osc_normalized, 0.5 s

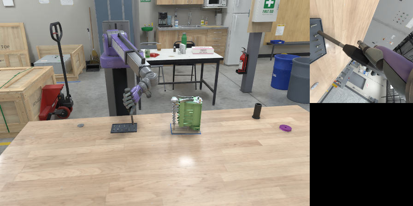R 758 70 171, 2 -94 -33, 99 6 -10, 0, tips 65 96 79, 22 48 91, 5 39 86, -11 35 81, -28 43 77. Base. Camera 1829 171 659, -91 7 -42, 8 100 -1

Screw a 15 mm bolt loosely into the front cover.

[-0.040, 0.012, -0.086, -0.013, -0.014, -0.217, 1.00, 0.000, 0.000, 0.000, 0.000, 0.000, 0.000, 0.000, 0.000, 0.000, 0.000, 0.000, 0.000, 0.000, 0.000, 0.000, 0.000, 0.000, 0.000]
